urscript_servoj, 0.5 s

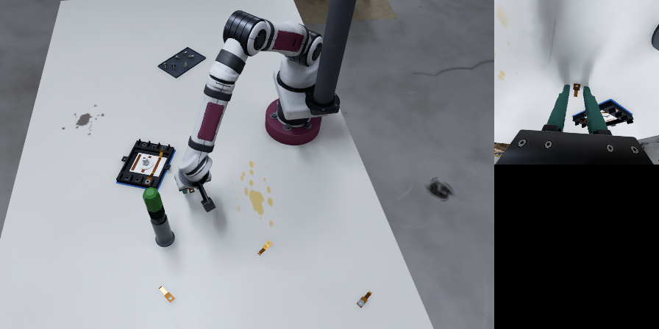R joints -45 50 96 -44 59 126, 326 205 779, 10 -40 -91, 97 26 -1, 26. Camera 275 837 1661, -10 -61 -78, -99 15 1
servoj([-0.7909, 0.8801, 1.6828, -0.7691, 1.0238, 2.1965])
rq_move(171)

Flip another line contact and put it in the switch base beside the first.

servoj([-0.7914, 0.8892, 1.6842, -0.7714, 1.0102, 2.2048])
rq_move(254)
